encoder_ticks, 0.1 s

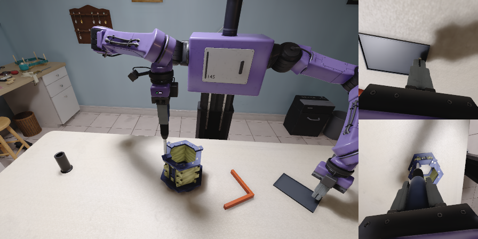R joints 115 59 77 118 70 111 107, 433 -209 318, 0 2 -100, -100 -7 0, 34. L joints 50 77 102 106 -85 -70 6, 443 366 37, 10 -10 -99, 69 73 0, 2. Torso joints 781. Base. Camera 889 -95 620, -82 -12 -56, -15 99 1
3360,2719,2929,3387,2847,3313,3269,34,2620,2921,3212,3251,1081,1251,2119,2,781,0,0,2048

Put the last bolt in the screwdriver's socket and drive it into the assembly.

3358,2720,2929,3388,2847,3310,3270,25,2620,2921,3212,3252,1081,1252,2119,3,781,0,0,2048
